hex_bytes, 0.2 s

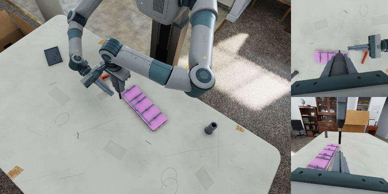R -163 934 519, 76 30 -57, -62 10 -78, 2. L -107 797 479, 1 100 1, -80 0 60, 37. Base. Camera 1056, 3 88 47, 100 -3 0

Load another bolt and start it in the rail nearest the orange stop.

82B80392B80782E788FFF7FF7FB800800800800FF1800800800
